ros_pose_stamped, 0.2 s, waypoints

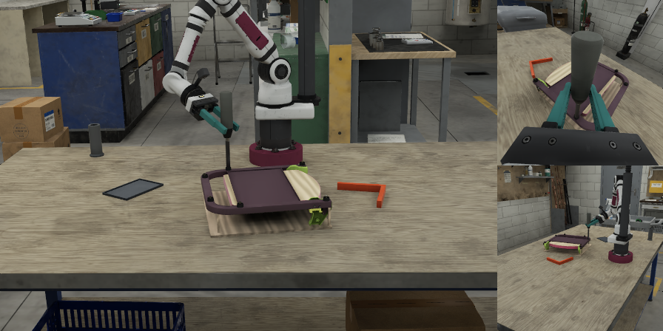R 322 -118 189, 61 67 -42, 74 -67 1, 34. Camera 2108 45 635, -95 -6 -29, -5 100 -3
pose: {position: {x: 0.3225, y: -0.1182, z: 0.1892}, orientation: {x: -0.770, y: -0.343, z: -0.493, w: 0.214}}
gripper: {position: 0.0335}

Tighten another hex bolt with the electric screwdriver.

pose: {position: {x: 0.3225, y: -0.1171, z: 0.1874}, orientation: {x: -0.770, y: -0.342, z: -0.492, w: 0.218}}
gripper: {position: 0.0000}
